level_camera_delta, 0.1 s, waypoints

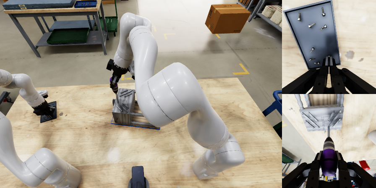R -133 509 494, -37 93 7, -19 0 -98, 33. L -589 793 476, 0 100 0, 98 0 18, 2. Camera 821, 0 77 63, 100 0 0

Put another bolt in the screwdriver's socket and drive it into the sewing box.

R500498500501500500489 L503493500500500500498
